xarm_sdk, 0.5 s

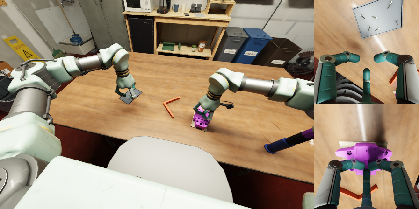R 475 -162 58, -3 -1 -100, -77 63 2, 6, tips 0 -12 131, 9 6 131, -8 5 130. L 489 271 104, 0 0 -100, 99 -16 0, 36, tips 0 26 133, 22 -13 133, -23 -13 133. Base. Camera 100 18 556, 61 14 -78, 22 -98 0
right.set_servo_cartesian([474.7, -162.2, 57.6, 179.0, -1.9, -129.2])
right.set_gripper_position(36)
right.move_thumb(0.0, -12.3, 131.5)
right.move_index(9.0, 6.4, 131.2)
right.move_middle(-8.2, 5.1, 130.5)
left.set_servo_cartesian([489.3, 271.4, 104.3, -180.0, 0.2, 80.8])
left.set_gripper_position(217)
left.move_thumb(0.0, 26.4, 132.8)
left.move_index(22.4, -12.8, 132.8)
left.move_middle(-22.7, -12.9, 132.5)
base.move(0.0, 0.0, 0.0)

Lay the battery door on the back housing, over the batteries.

right.set_servo_cartesian([474.1, -163.6, 53.4, 180.0, -2.0, -129.7])
right.set_gripper_position(0)
right.move_thumb(0.0, -11.1, 131.2)
right.move_index(7.0, 3.0, 129.2)
right.move_middle(-8.1, 4.4, 130.3)
left.set_servo_cartesian([489.4, 271.3, 104.3, -180.0, 0.2, 80.8])
left.set_gripper_position(215)
left.move_index(22.6, -12.7, 132.7)
left.move_middle(-22.8, -12.9, 132.5)
base.move(0.0, -0.1, 0.0)
